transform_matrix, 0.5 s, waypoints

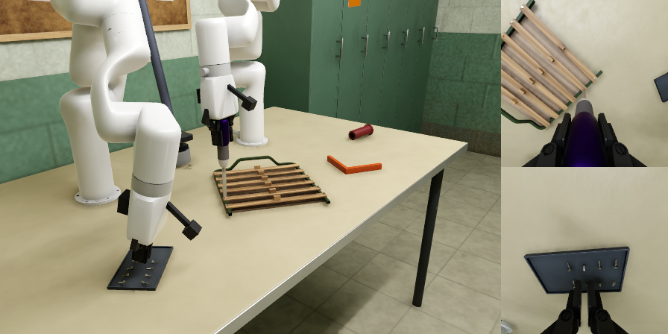R 475 -446 54, -24 -11 -97, 54 -84 -4, 8. L 379 -123 202, 8 0 -100, 18 -98 1, 36. Camera 1127 -812 512, -64 68 -37, 73 68 -2
right matrix: 0.806 0.542 -0.239 0.475 0.533 -0.839 -0.109 -0.446 -0.259 -0.040 -0.965 0.054; gripper: 0.008
left matrix: 0.981 0.176 0.081 0.379 0.176 -0.984 0.001 -0.123 0.080 0.013 -0.997 0.202; gripper: 0.036

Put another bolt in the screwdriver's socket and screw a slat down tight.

right matrix: 0.806 0.542 -0.238 0.475 0.533 -0.839 -0.109 -0.446 -0.259 -0.039 -0.965 0.054; gripper: 0.009
left matrix: 0.981 0.176 0.081 0.380 0.176 -0.984 0.002 -0.125 0.080 0.012 -0.997 0.202; gripper: 0.000
